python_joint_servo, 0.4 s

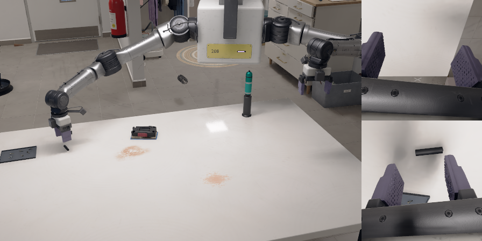R joints 42 63 -39 48 72 -81 22, 469 -711 62, 1 0 -100, 71 70 1, 58. L joints 74 71 -66 126 91 -100 62, 403 341 276, 1 0 -100, -14 99 0, 94. Torso joints 322. Base. Camera 1975 -25 948, -88 -10 -46, -10 99 -2
right.servo_j([0.728, 1.100, -0.689, 0.834, 1.253, -1.409, 0.391])
right.gripper.move(0.058)
left.servo_j([1.289, 1.244, -1.153, 2.197, 1.584, -1.742, 1.079])
left.gripper.move(0.094)
torso.move(0.322)
base.move(0.000, 0.000, 0.000)

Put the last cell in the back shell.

right.servo_j([0.719, 1.108, -0.688, 0.842, 1.258, -1.409, 0.393])
left.servo_j([1.286, 1.248, -1.153, 2.207, 1.586, -1.739, 1.085])
base.move(0.055, 0.019, -0.061)
